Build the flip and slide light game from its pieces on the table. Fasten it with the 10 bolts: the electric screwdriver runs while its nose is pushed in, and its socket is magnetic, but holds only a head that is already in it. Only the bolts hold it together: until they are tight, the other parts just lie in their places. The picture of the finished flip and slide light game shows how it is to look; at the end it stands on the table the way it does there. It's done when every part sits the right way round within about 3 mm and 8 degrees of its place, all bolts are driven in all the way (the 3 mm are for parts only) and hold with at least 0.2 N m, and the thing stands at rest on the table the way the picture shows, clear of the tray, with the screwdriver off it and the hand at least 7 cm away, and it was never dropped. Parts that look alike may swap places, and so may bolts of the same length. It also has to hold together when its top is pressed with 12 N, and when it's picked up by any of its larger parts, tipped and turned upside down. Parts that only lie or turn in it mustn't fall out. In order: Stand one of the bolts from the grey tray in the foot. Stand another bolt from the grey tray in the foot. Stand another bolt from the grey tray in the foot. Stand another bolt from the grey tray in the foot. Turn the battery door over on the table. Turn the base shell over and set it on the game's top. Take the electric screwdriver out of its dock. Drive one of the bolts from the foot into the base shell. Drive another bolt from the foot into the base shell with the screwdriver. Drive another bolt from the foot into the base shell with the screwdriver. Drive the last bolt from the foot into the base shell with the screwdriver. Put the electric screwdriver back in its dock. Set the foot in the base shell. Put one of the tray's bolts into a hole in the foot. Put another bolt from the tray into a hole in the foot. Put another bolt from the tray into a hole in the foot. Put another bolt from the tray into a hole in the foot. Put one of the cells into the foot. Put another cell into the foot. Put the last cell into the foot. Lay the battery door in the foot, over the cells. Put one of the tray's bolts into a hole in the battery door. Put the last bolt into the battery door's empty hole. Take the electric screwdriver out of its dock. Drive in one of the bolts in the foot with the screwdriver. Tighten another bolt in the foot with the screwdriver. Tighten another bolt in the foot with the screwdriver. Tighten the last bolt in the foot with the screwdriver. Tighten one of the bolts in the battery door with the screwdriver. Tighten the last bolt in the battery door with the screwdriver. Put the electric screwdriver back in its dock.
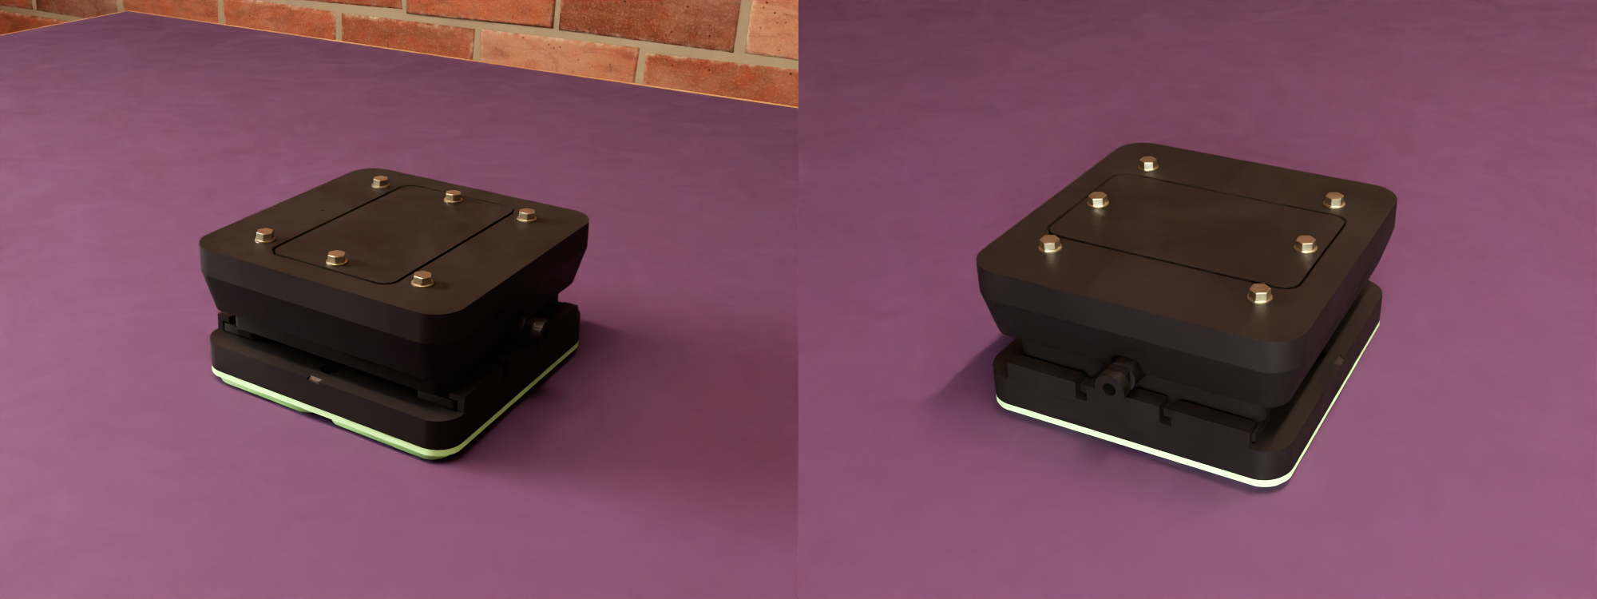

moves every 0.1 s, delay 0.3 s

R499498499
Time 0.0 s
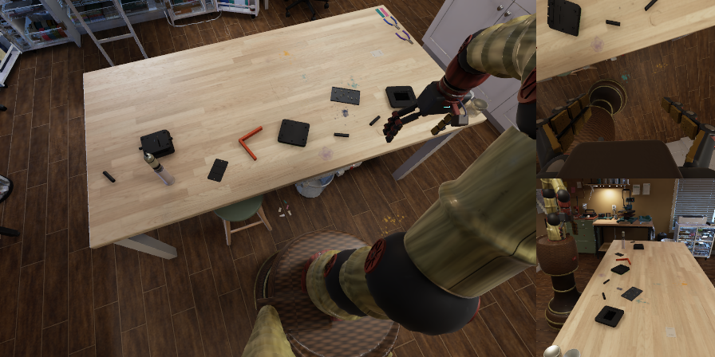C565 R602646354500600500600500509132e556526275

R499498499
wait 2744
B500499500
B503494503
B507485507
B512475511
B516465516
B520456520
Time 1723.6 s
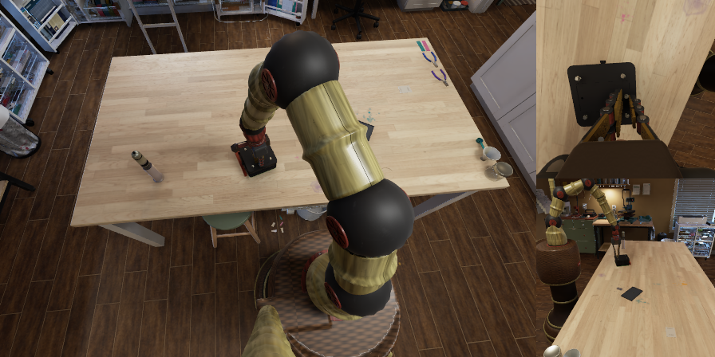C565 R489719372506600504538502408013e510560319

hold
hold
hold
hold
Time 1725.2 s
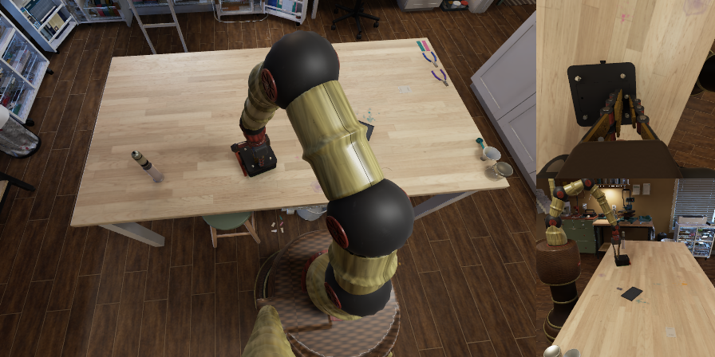C565 R489719372506600504538502408013e510560319

hold
hold
hold
hold
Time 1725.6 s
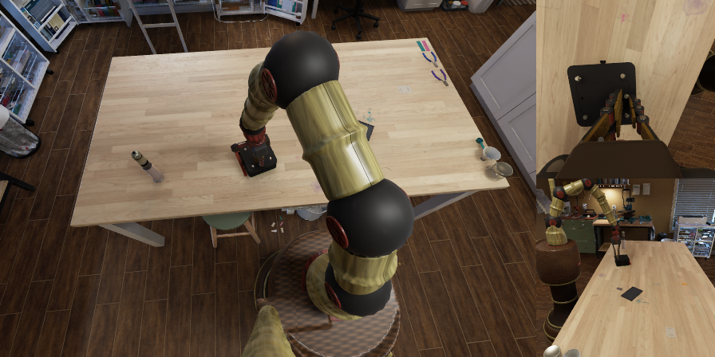C565 R489719372506600504538502408013e510560319

hold
hold
hold
hold
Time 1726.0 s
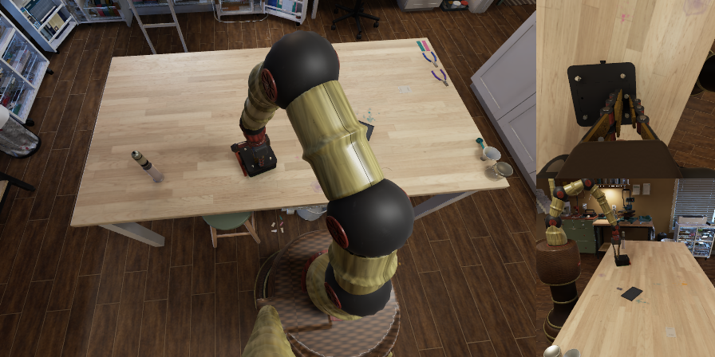C565 R489719372506600504538502408013e510560319

hold
hold
hold
hold
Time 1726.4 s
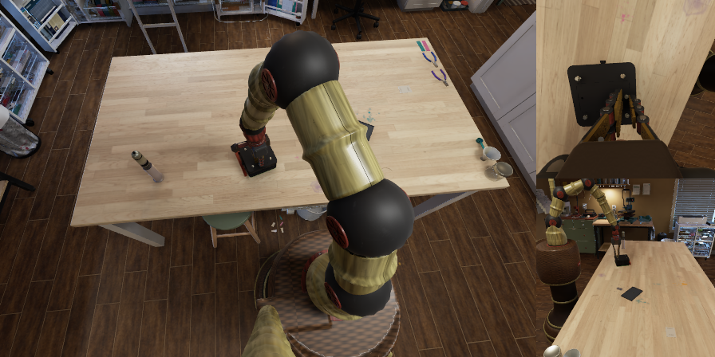C565 R489719372506600504538502408013e510560319

hold
hold
hold
hold
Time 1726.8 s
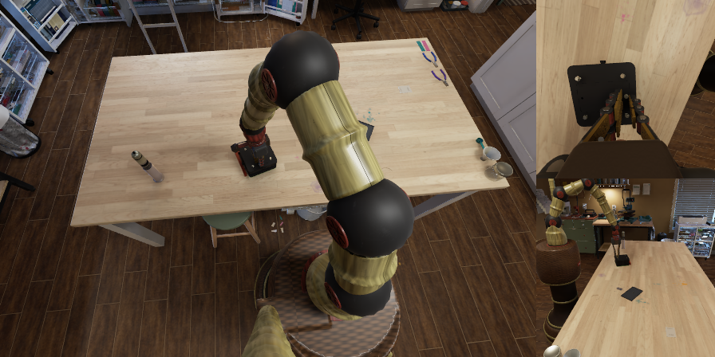C565 R489719372506600504538502408013e510560319

hold
hold
hold
hold
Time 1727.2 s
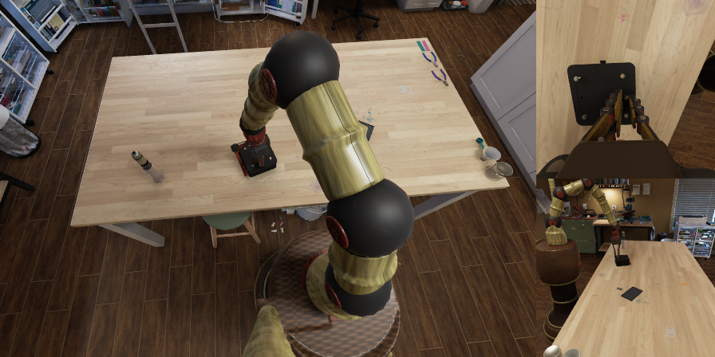C565 R489719372506600504538502408013e510560319

hold
hold
hold
hold
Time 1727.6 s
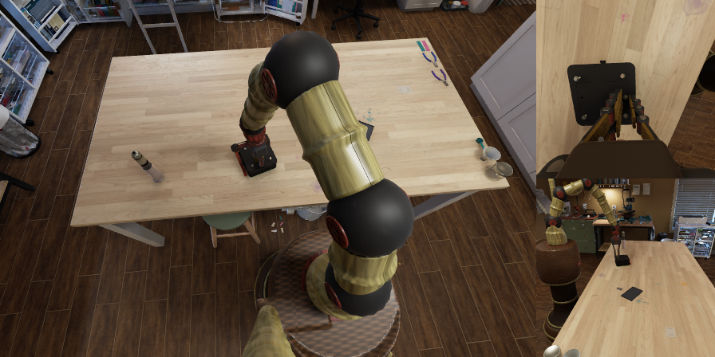C565 R489719372506600504538502408013e510560319

hold
hold
hold
hold
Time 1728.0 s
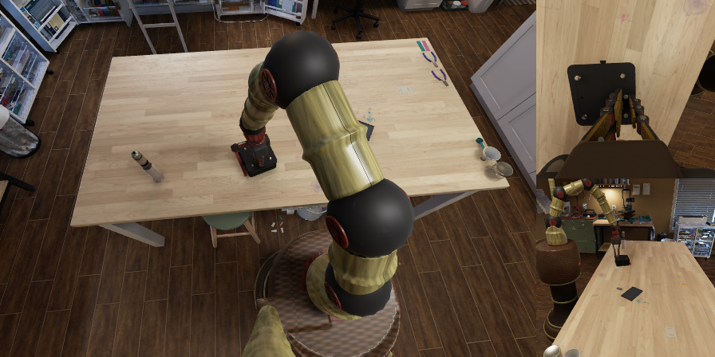C565 R489719372506600504538502408013e510560319

hold
hold
hold
hold
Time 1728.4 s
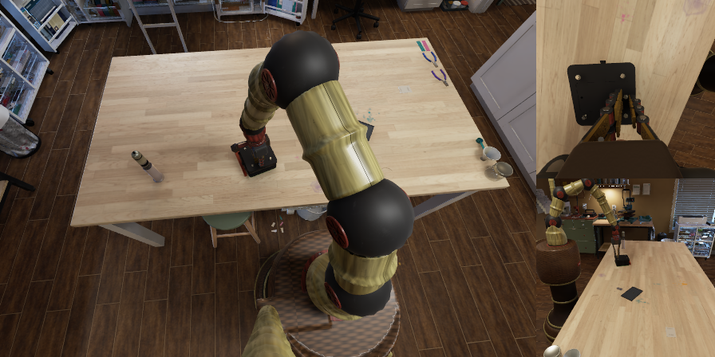C565 R489719372506600504538502408013e510560319

hold
hold
hold
hold
